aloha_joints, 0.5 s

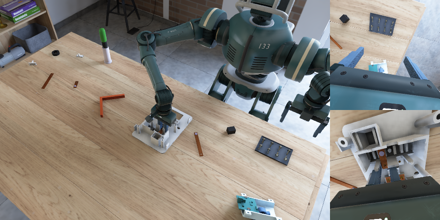R joints 85 42 -102 96 -97 75 56, 476 -198 30, 1 -1 -100, 0 -100 1, 21. L joints -10 118 25 125 120 -84 42, 329 311 266, 0 0 -100, 0 100 0, 110. Torso joints 331. Base. Camera 1104 251 1027, -55 -38 -75, -57 82 0
[-0.182, 2.062, 0.435, 2.181, 2.092, -1.470, 0.737, 1.00, 1.475, 0.728, -1.784, 1.673, -1.696, 1.310, 0.974, 0.19, 0.331, 0.000, 0.000, 0.000]

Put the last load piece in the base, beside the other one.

[-0.182, 2.063, 0.435, 2.181, 2.092, -1.470, 0.738, 1.00, 1.517, 0.743, -1.759, 1.700, -1.663, 1.359, 0.975, 0.19, 0.331, 0.000, 0.000, 0.000]
